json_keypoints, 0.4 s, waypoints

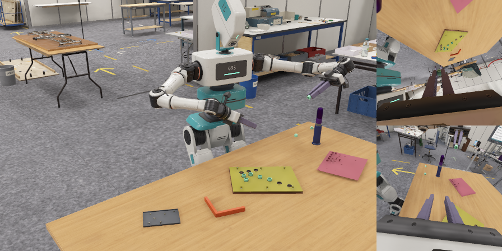R 492 -98 223, 0 86 -51, 99 6 10, 35. L 526 243 330, 0 -87 -50, 99 -7 12, 14. Base. Camera 1887 -1104 925, -83 40 -38, 44 90 -2
{"right": {"points": [491.8, -201.7, 284.0, 464.1, -99.9, 220.4, 519.2, -96.6, 225.9]}, "left": {"points": [526.8, 346.7, 389.8, 543.0, 241.3, 332.2, 509.6, 243.8, 328.1]}, "base": [0.0, 0.0, 0.000]}

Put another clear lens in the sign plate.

{"right": {"points": [456.0, -182.9, 303.6, 427.6, -64.8, 283.1, 483.0, -64.1, 285.1]}, "left": {"points": [473.3, 223.3, 345.1, 482.7, 104.8, 326.2, 462.7, 105.0, 325.3]}}
